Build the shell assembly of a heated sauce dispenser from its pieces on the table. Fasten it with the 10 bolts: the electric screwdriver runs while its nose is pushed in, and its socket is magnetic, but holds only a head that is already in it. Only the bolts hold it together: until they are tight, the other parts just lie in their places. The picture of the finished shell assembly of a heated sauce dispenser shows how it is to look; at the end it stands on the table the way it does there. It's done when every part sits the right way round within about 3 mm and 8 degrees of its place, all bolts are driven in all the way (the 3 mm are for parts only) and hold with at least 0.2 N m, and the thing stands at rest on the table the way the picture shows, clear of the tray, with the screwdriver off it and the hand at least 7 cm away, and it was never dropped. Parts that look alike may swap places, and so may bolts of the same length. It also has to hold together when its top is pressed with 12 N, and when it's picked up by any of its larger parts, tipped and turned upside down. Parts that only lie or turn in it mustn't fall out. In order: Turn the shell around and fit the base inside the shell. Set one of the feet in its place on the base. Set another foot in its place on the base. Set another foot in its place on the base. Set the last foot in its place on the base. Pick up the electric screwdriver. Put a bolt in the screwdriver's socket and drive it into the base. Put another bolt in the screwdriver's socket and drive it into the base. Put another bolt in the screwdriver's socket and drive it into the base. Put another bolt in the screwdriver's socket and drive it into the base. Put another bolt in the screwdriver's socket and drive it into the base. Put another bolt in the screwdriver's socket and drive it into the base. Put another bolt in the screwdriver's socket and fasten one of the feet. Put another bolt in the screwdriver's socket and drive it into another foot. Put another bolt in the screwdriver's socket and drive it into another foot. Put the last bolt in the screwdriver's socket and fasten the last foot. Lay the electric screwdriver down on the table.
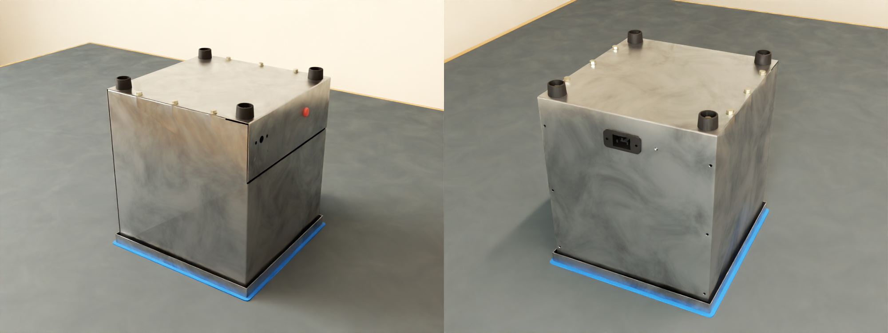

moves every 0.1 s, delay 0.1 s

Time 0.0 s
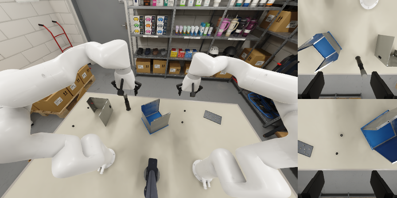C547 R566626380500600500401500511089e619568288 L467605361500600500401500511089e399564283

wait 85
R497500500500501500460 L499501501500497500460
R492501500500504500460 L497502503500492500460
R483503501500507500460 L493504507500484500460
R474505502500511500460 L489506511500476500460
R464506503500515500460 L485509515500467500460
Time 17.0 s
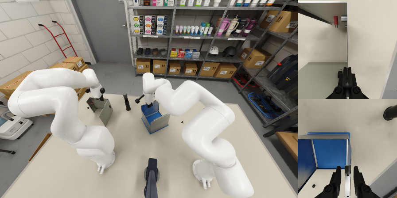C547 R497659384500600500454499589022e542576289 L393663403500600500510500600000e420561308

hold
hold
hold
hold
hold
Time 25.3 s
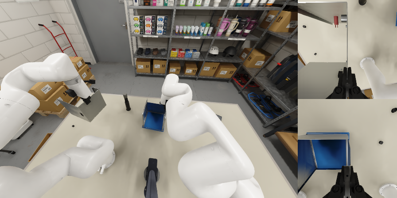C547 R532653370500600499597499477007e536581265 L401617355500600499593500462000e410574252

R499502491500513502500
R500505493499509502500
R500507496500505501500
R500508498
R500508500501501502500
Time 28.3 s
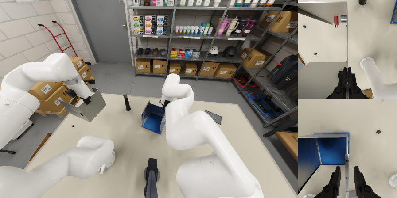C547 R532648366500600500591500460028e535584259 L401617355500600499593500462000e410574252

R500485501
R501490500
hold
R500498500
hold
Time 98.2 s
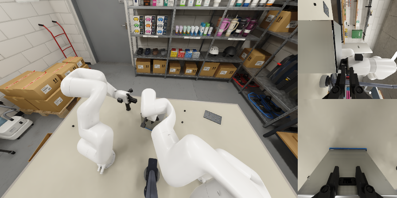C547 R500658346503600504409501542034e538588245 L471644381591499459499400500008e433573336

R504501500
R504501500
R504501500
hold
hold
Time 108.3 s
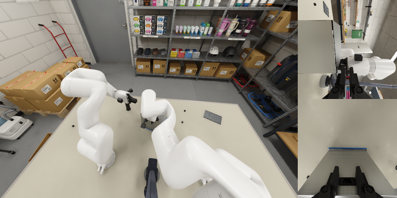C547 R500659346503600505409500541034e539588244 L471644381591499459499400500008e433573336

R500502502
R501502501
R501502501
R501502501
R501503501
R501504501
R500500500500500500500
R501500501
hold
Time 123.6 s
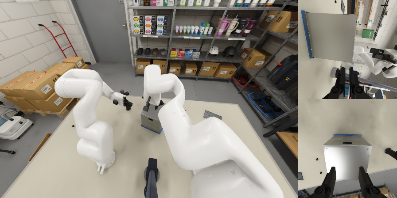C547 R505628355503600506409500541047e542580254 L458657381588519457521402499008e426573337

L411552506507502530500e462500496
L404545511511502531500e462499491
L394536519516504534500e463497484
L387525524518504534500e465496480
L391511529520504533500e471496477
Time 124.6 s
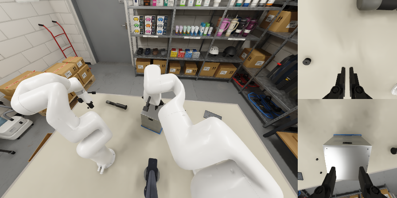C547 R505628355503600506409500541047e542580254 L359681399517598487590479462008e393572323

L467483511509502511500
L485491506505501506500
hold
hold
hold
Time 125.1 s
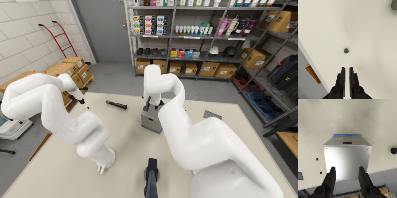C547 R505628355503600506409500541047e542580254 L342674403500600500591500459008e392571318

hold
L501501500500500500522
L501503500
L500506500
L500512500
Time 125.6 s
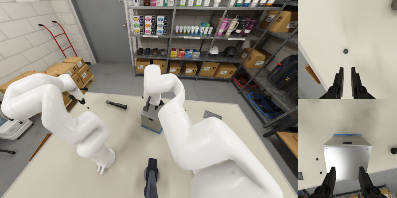C547 R505628355503600506409500541047e542580254 L343675403499600500591501459020e392571319

L500517500
L501520500e490507503
L500519501500500500500
L501516500
L501509501
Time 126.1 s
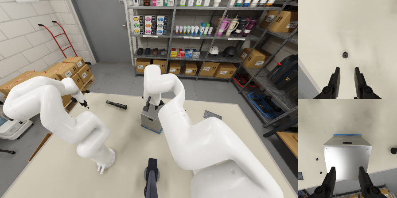C547 R505628355503600506409500541047e542580254 L343684403500600500591500459030e388574320

L500504500
L500502499
hold
hold
hold
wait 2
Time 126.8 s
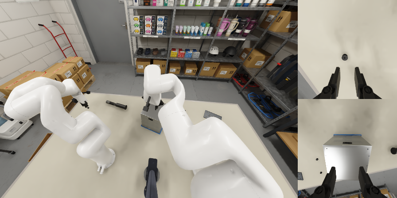C547 R505628355503600506409500541047e542580254 L343685403500600500591500459030e387574321

hold
L500502501
L499505502
L499510504
L499514505
L500517506
L499517505
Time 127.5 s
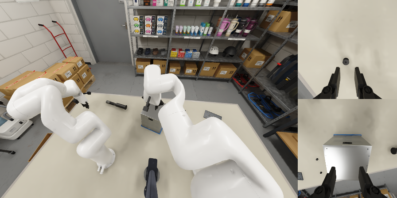C547 R505628355503600506409500541047e542580254 L343690405500600500591500459030e386576323

L499515504
L500511502
L500507501
L500505500
hold
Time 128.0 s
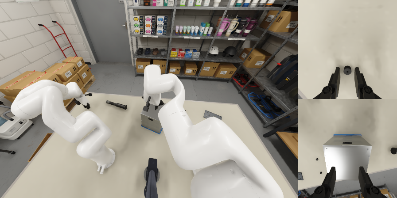C547 R505628355503600506409500541047e542580254 L343696406500600500591500459030e383580326

hold
L500499500500500500479
hold
hold
hold
hold
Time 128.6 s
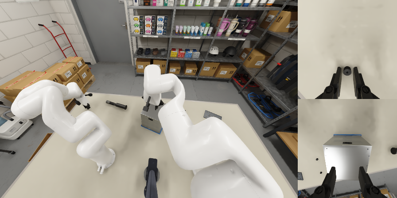C547 R505628355503600506409500541047e542580254 L343696406500600500591500459020e383580326

hold
hold
hold
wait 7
L500498500
L500495500
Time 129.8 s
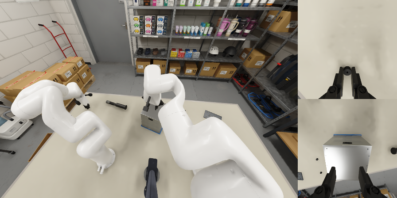C547 R505628355503600506409500541047e542580254 L343696406500600500591500459016e383580326

L500488500
L500484500
L500481500
L499481500
L499484500
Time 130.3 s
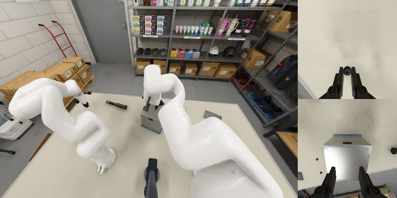C547 R505628355503600506409500541047e542580254 L343689406500600500591500459016e385577324

L500488500
L501495500
L500498500
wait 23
L500499500
R500496500 L501494500
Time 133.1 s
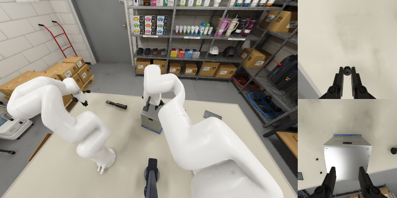C547 R505628355503600506409500541047e542580254 L342685406500600500591500459016e387576323

R500491500 L503487500500501499500
R500483500 L507477500500502497500
R500478500 L510470498500504494500
R500473500 L514462498500508490500
R501476500 L518459497499511486500
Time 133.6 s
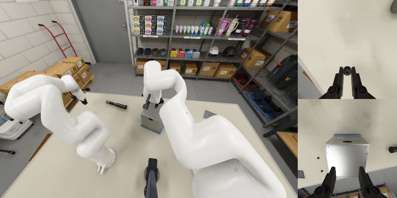C547 R505622355503600507409500541047e543578255 L345676406503600500590497456016e390573320

R500480500e501497506 L523458496500513483500
R500487501 L523457496501514481500
R500494500 L524458496501515479500
L525459496502515478500e484509499
R500500500 L525459496503515477500
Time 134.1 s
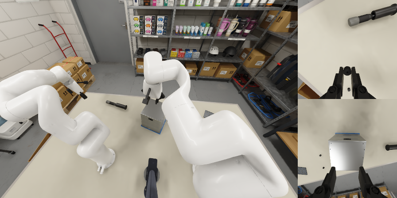C547 R505613355503600507409500541047e544577257 L356655404531595498574475437016e390571316

L524459496504514477500
L527458496506514477500
L528460495507514478500
L530462495508513478500
L534466496508512478500
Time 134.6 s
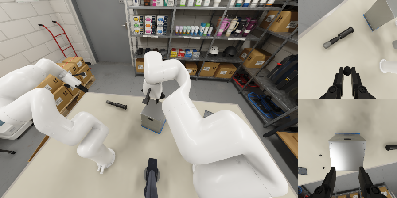C547 R505613356503600506409500541047e544577258 L370634402562578494542460419016e384575316

L538470496509511477500
L540476496509510477500
L543482496510509477500
L545486497512508477500
L547491497512507477500
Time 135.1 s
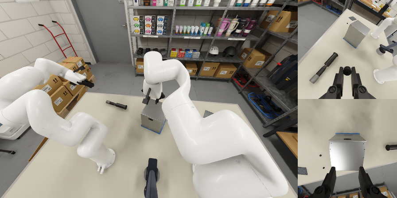C547 R505613355503600506409500541047e544577258 L389620400585551491511465407016e382576314

L546495496512505478500
L547497495512504478500e500497491
L548497496513503479500
L547498495511502481500
L547498495510501484500
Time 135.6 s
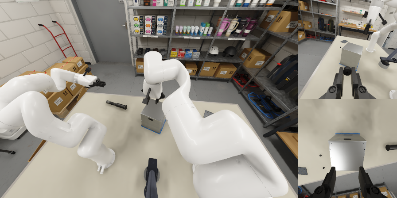C547 R505613355503600506409500541047e544577258 L414617399598517489492487401016e382574310

L549500493507500488500
L550500493504500493500
L551501492502500497500e522486495
L550502491
L549503491
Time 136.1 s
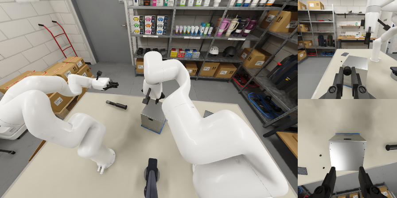C547 R505613355503600506409500541047e544577258 L442616395599500489489500401016e392568308

L552504490
L551508489
L549511489
L551514487
L550515487e529494499
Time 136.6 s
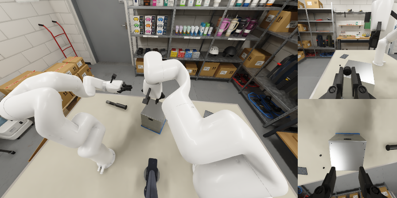C547 R505613355503600506409500541047e544577258 L465619390599500489489500401016e406563308

L549517487
L546518488
L548516489
L548513491
L544510492
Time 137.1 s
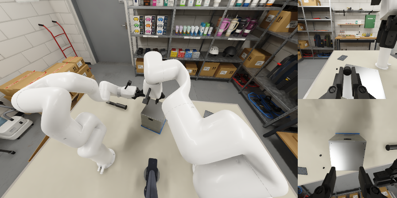C547 R505613355503600506409500541047e544577258 L491628384599500489489500401016e414562309

L538507494
L528504497
L519501499
L508500501
hold
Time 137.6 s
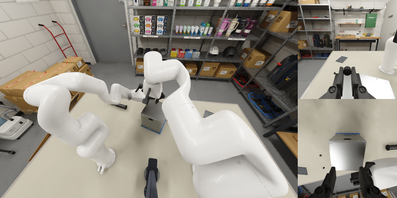C547 R505613355503600506409500541047e544577258 L508631381599500489489500401016e413563313

hold
hold
hold
R501501501500500501500
R504504508498501504500
R511509518494504509500
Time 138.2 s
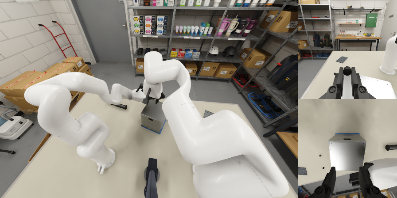C547 R505613356502600506409499541047e544577257 L509631381599500489489500401016e413563313

R520516530491508515500e518481528
R525521538488511521500
R531525543487514527500e540473544
R536529541485518532500e554473546
R539534534481523535500
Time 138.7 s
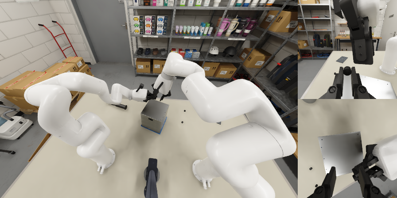C547 R516623373468594490421480559047e554567273 L509631381599501489489500401016e413563313

R533533521479525536500e575485539
R531529513478527538500
R526521507479526537500e585503522
R519512501480524535500e584512512
R515501498482523533500e581520501
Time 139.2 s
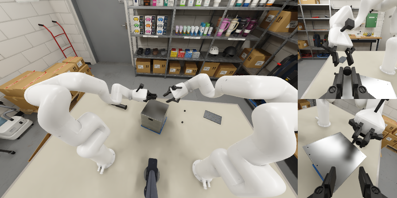C547 R532637382414550488472475593047e594561292 L509631381599500489489500401016e413563313

R510493494484519529500e571524492
R510489492485516526500e563527488
R508486493489512521500e551527486
R505488493493508515500e536522487
R503491495495505510500
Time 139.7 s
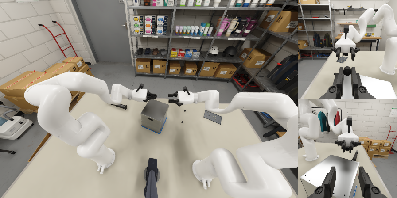C547 R538633379400506508507496600047e629573289 L509631381599500489489500401016e413563313

R502495497e512508495
R500498499
hold
hold
hold
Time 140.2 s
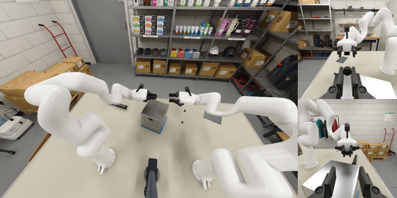C547 R538631378401500511511500599047e635578287 L509631381599500489489500401016e413563313

R500500500500500500478
R498500500
R494500500
R488500501
R482500502
R479500502
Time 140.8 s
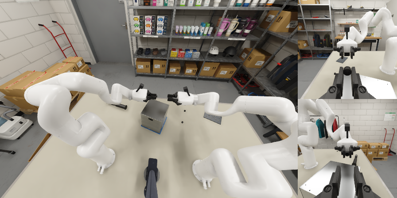C547 R535631378401500510510500599025e634578288 L509631381599500489489500401016e413563313

R478501502
R482500502
R487500501
R494500501
hold
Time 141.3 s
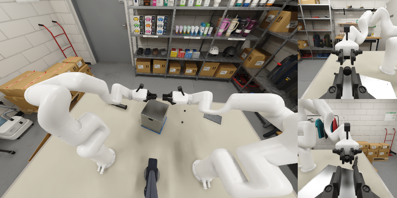C547 R526631379401500510510500599025e633578294 L509631381599500489489500401016e413563313

hold
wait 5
R499500500
R496500501
R491500501
R487500501
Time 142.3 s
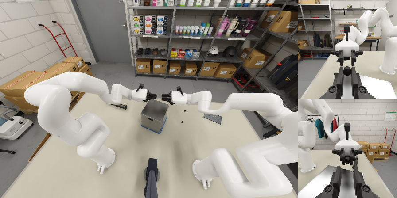C547 R525631379401500510510500599025e633578295 L509631381599500489489500401016e413563313

R483500501
R483500502
R485500502
R489500502
R493500501
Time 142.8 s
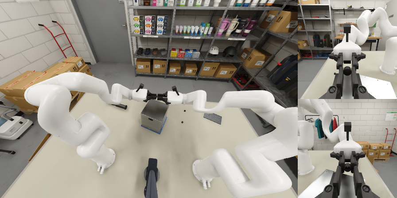C547 R517631380401500510510500599025e631578300 L509631381599500489489500401016e413563313

R496500500
R499500501
hold
hold
R500500500500500500484
hold
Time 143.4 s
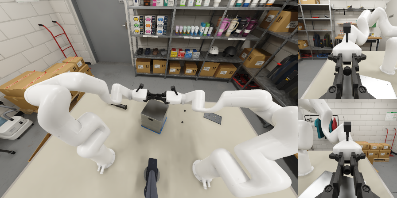C547 R516631380401500511511500599025e630579301 L509631381599500489489500401016e413563313

hold
hold
hold
hold
hold
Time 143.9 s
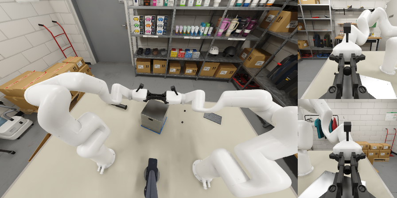C547 R516631380401500510510500599015e630579301 L509631381599500489489500401016e413563313

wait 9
L501500500500500500515
L501500500500500500514
hold
hold
hold
hold
